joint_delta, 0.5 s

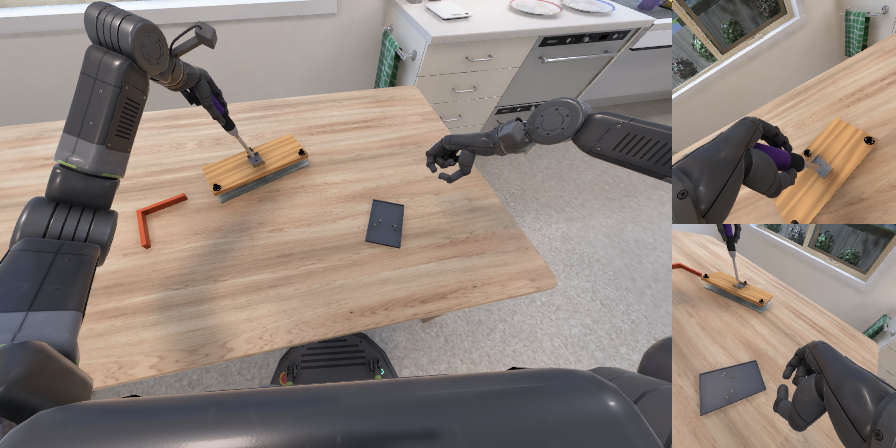R joints 112 71 -116 104 112 -41 -2, 482 -269 155, -13 28 -95, 87 49 2, 2, tips 17 35 106, 18 59 107, 6 43 74, -10 40 66, -22 39 60. L joints 71 32 -35 82 42 -89 39, 646 245 226, 4 -17 -98, -98 -19 0, 23, tips 15 -27 123, 24 -65 125, 6 -66 125, -10 -42 57, -22 -42 51. Torso joints 242. Base. Head -3 53. Camera 109 -4 555, 53 -4 -85, -6 -100 1

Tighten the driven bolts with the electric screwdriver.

R501501499503497500503499t500500500i500500500m500500500r500500499l500500500 L600378397347421454461485t501479493i498512496m500510496r500499499l501501500 B500500500
